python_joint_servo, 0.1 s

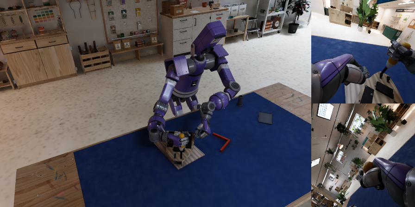R joints 53 38 17 56 117 -75 3, 570 -384 228, 18 98 4, 98 -18 5, 0, tips 36 63 103, 20 35 70, 6 34 69, -9 32 63. L joints 93 -9 -84 71 32 -49 110, 519 -309 137, -9 -72 -68, -99 -1 14, 0, tips 35 -65 102, 21 -42 64, 5 -40 64, -10 -38 58. Torso joints 408. Base. Camera 1389 -964 1104, -77 34 -54, 44 90 -5
right.servo_j([0.923, 0.669, 0.291, 0.985, 2.046, -1.304, 0.053])
right.gripper.move(0.000)
right.move_thumb(0.036, 0.063, 0.103)
right.move_index(0.020, 0.035, 0.070)
right.move_middle(0.006, 0.034, 0.069)
right.move_ring(-0.009, 0.032, 0.063)
left.servo_j([1.629, -0.150, -1.473, 1.238, 0.564, -0.851, 1.924])
left.gripper.move(0.000)
left.move_thumb(0.035, -0.065, 0.102)
left.move_index(0.021, -0.042, 0.064)
left.move_middle(0.005, -0.040, 0.064)
left.move_ring(-0.010, -0.038, 0.058)
torso.move(0.408)
base.move(0.000, 0.000, 0.000)

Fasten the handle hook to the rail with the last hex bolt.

right.servo_j([0.944, 0.617, 0.384, 0.985, 1.936, -1.357, 0.084])
right.move_thumb(0.034, 0.066, 0.101)
right.move_index(0.021, 0.044, 0.057)
right.move_middle(0.005, 0.045, 0.061)
right.move_ring(-0.010, 0.041, 0.053)
left.servo_j([1.632, -0.152, -1.472, 1.237, 0.566, -0.853, 1.923])
left.move_index(0.021, -0.042, 0.065)
left.move_ring(-0.010, -0.038, 0.059)
torso.move(0.406)
